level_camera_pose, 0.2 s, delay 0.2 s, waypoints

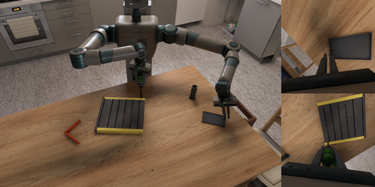R -16 924 1009, 0 100 1, -93 0 38, 37. L 550 1084 855, 33 94 -10, -90 34 28, 9. Base. Camera 1114, -1 71 71, 100 2 0
R496731502500600501407500538037 L638771464533594490410534528009 B500500500

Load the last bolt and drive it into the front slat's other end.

R496732502500600500408500539027 L638771464533594490410534527010
